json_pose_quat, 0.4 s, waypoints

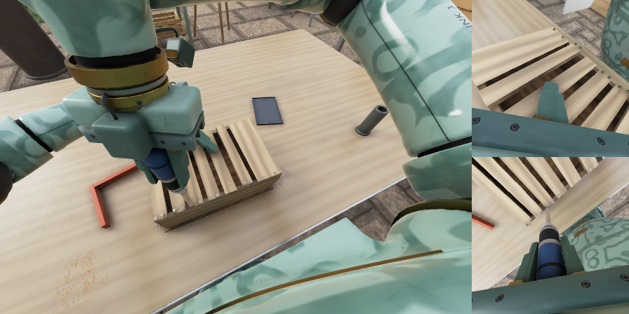R 335 13 240, -17 10 -98, -49 -87 0, 32. L 461 -79 96, -63 -53 -57, -64 77 0, 0. Base. Head -24 57. Camera 195 -28 456, 50 -22 -84, -41 -91 0
{"right": {"position": [0.335, 0.013, 0.240], "rotation": [0.026, -0.962, 0.254, 0.098], "gripper": 0.032}, "left": {"position": [0.461, -0.079, 0.096], "rotation": [0.438, 0.302, -0.832, 0.158], "gripper": 0.000}, "base": [0.000, 0.000, 0.000], "head": [-0.418, 0.993]}

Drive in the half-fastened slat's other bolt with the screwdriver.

{"right": {"rotation": [0.027, -0.962, 0.255, 0.098], "gripper": 0.022}, "left": {"position": [0.461, -0.079, 0.091], "rotation": [0.433, 0.304, -0.834, 0.155]}, "head": [-0.417, 0.993]}
